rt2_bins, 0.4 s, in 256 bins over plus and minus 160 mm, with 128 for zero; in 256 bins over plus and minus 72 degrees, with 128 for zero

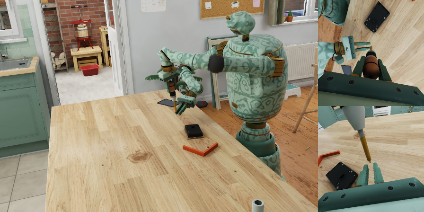R 502 -60 844, 76 42 -50, 49 -87 0, 15. L 545 -38 1006, -16 -12 -98, 95 25 -19, 34. Base. Camera 1096 1550 1566, -26 -89 -37, -95 31 -6

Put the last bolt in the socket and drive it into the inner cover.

0 119 122 133 128 129 128 220 126 131 136 128 128 128 254 128 128 128
